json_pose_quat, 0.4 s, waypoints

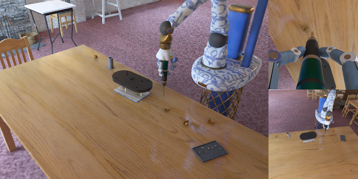R 447 -85 275, 1 2 -100, 72 -70 -1, 21, tips 0 -24 145, 16 9 145, -12 7 146. Base. Camera 1389 662 933, -58 -61 -54, -72 69 0
{"arm": {"position": [0.447, -0.085, 0.275], "rotation": [0.008, -0.921, -0.390, -0.006], "gripper": 0.021, "thumb": [0.000, -0.024, 0.145], "index": [0.016, 0.009, 0.145], "middle": [-0.012, 0.007, 0.146]}, "base": [0.000, 0.000, 0.000]}

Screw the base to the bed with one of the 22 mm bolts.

{"arm": {"position": [0.403, -0.242, 0.292], "rotation": [0.006, -0.921, -0.390, -0.004], "gripper": 0.007, "thumb": [0.002, 0.008, 0.126], "index": [-0.016, -0.019, 0.113], "middle": [0.009, -0.007, 0.131]}}
